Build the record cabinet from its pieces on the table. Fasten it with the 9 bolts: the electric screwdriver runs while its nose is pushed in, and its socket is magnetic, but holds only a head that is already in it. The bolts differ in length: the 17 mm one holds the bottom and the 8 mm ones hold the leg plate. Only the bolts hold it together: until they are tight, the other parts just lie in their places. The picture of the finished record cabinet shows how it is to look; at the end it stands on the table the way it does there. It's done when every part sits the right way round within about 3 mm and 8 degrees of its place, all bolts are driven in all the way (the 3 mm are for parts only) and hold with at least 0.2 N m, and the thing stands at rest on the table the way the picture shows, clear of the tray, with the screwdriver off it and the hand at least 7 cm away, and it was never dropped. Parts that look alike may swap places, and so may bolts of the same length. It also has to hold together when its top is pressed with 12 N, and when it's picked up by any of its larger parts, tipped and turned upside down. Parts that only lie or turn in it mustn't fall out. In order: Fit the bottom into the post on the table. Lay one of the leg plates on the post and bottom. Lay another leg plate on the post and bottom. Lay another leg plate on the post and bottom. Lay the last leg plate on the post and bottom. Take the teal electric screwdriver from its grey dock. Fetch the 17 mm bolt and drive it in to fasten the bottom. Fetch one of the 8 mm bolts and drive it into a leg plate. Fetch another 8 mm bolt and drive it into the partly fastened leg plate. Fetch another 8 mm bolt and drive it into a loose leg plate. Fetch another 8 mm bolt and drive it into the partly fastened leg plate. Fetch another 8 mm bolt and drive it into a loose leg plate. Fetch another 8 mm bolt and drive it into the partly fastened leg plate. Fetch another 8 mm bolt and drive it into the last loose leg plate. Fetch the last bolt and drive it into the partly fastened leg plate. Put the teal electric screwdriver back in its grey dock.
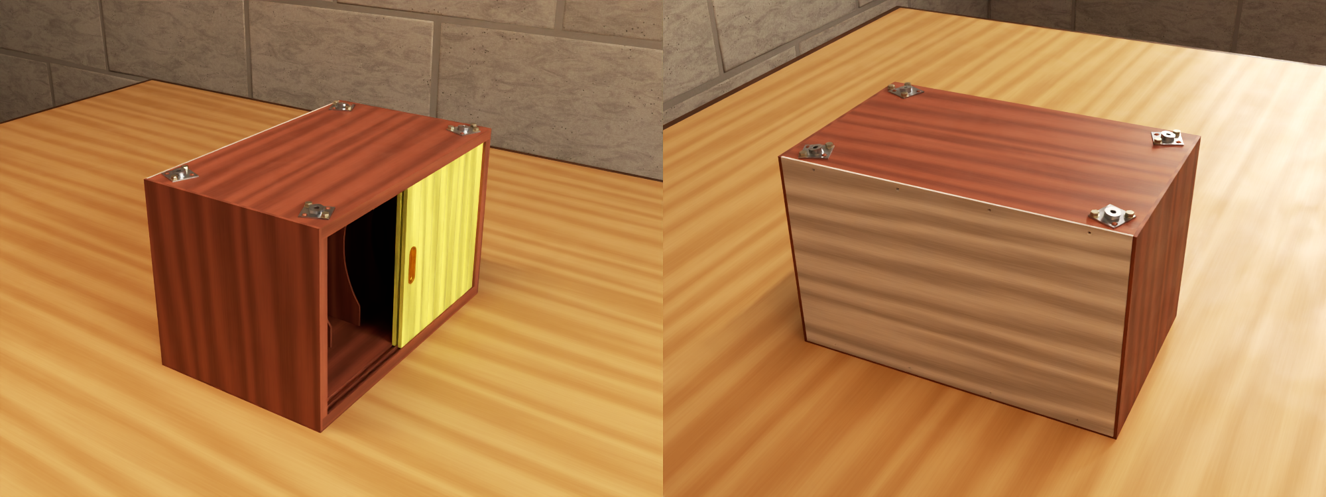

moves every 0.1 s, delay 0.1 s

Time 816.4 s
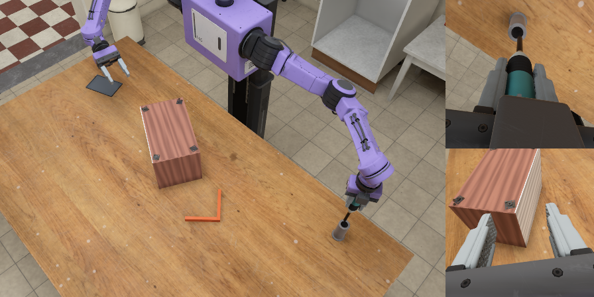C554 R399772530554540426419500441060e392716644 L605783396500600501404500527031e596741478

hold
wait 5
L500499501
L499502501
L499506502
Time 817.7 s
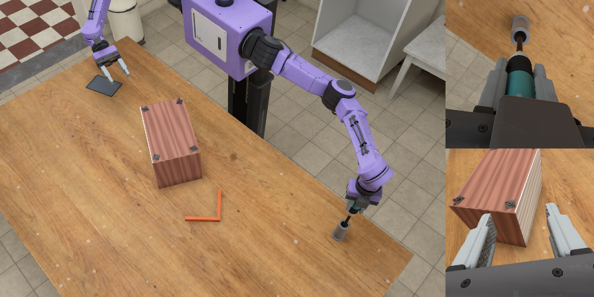C554 R399772530554540426419500441060e392716644 L605787396500600500404500527031e597742479

L501534501
L501533502
L500526502
L500518502
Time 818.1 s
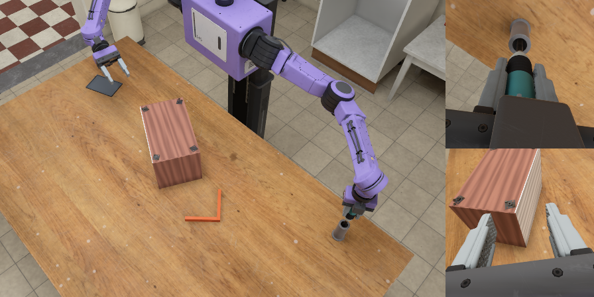C554 R399772530554540426419500441060e392716644 L605800396500600500404500527031e597745480

L499509501
hold
hold
hold
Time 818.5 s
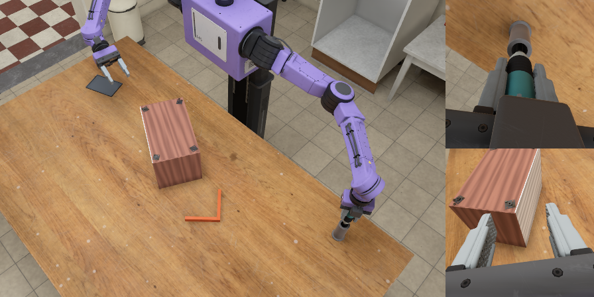C554 R399772530554540426419500441060e392716644 L605803397500600500404500527031e597745480

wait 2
L500500501
L500502501
L500505501
L500508500
L500511500
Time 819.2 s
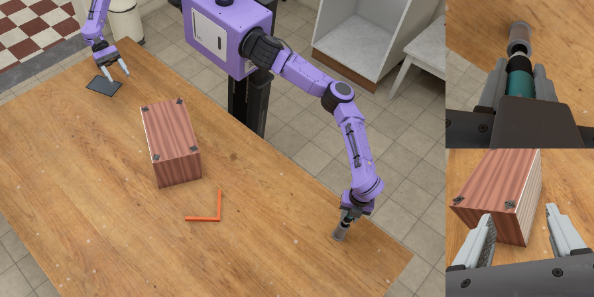C554 R399772530554540426419500441060e392716644 L605805397500600500404500527031e597746480

L500512500
L500511500
L500509501
L499507501
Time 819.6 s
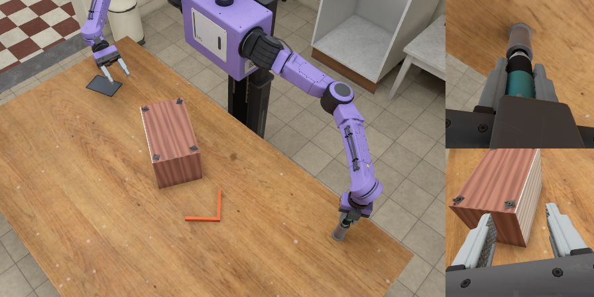C554 R399772530554540426419500441060e392716644 L605809397500600500404500527031e596746480

L499505501
L499503500
hold
hold
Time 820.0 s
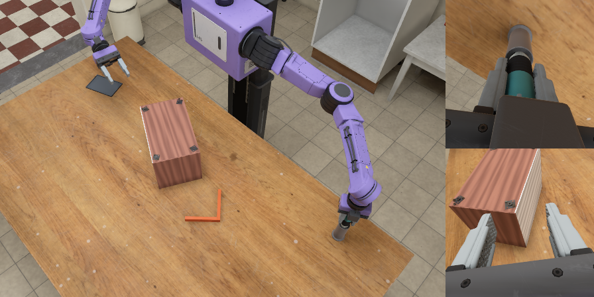C554 R399772530554540426419500441060e392716644 L605811397500600500404500527031e596746480

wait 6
L499501501500500500519
hold
L500501501
hold
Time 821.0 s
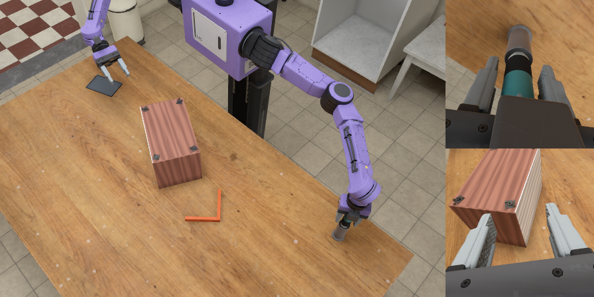C554 R399772530554540426419500441060e392716644 L605811397500600500404500527050e596746480

L501499500
L500496500
L500490500
L500481501
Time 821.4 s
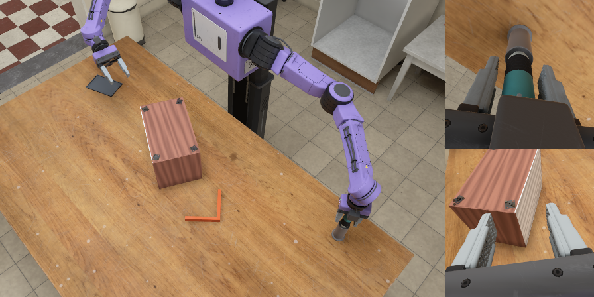C554 R399772530554540426419500441060e392716644 L605810397500600500404500527050e596746480

L500471501
L500461501e501497501
L500454500
L500451500
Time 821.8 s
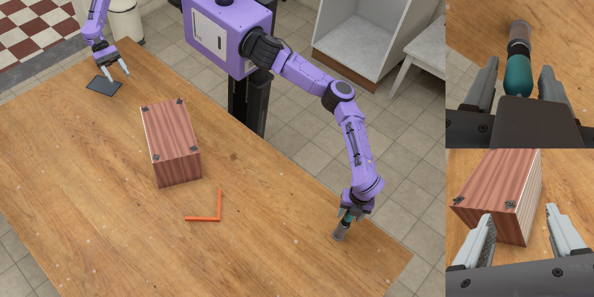C554 R399772530554540426419500441060e392716644 L605801397500600500404500527050e597745481

L500455500
L500464500
L500476500
L500488500
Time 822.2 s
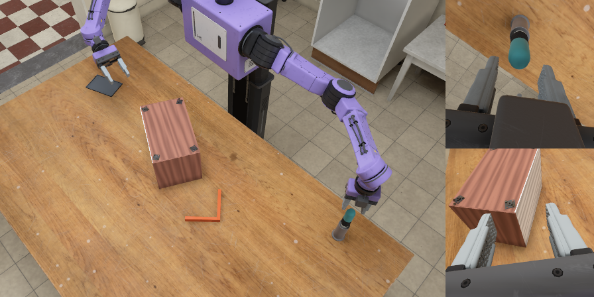C554 R399772530554540426419500441060e392715644 L605787397500600499404500527050e597743480

L500495500
hold
hold
hold
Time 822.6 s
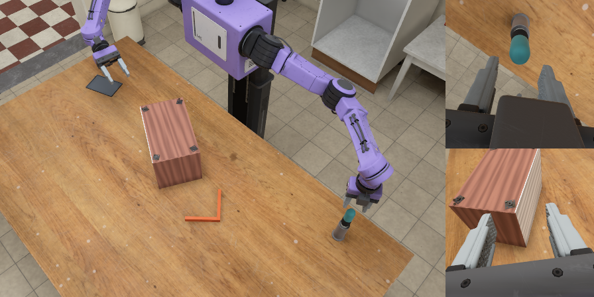C554 R399772530554540426419500441060e392715644 L605785397500600500404500527050e597742480

hold
hold
hold
hold
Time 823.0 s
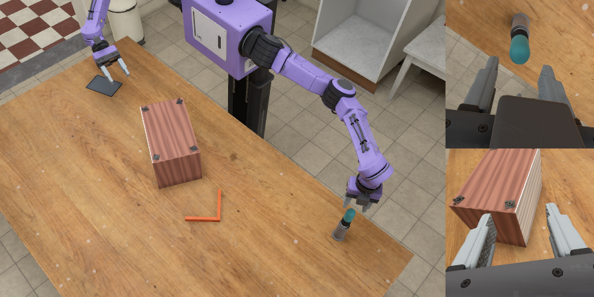C554 R399772530554540426419500441060e392715644 L605785397500600500404500527050e597742480

hold
hold
hold
hold
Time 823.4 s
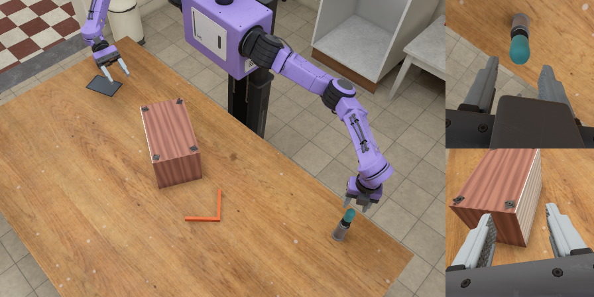C554 R399772530554540426419500441060e392715644 L605785397500600500404500527050e597742480

done
